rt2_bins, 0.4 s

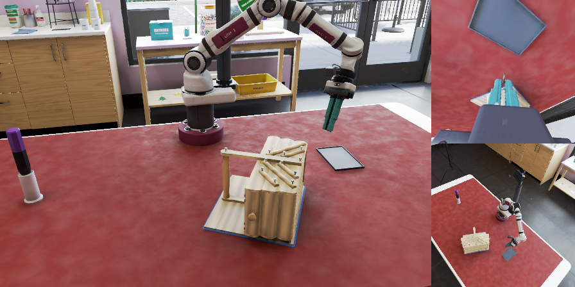R 287 358 126, 30 -36 -88, 88 45 12, 6. Camera 1202 -152 570, -88 15 -45, 18 98 -2

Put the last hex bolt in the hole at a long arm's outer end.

0 170 83 155 53 93 159 255
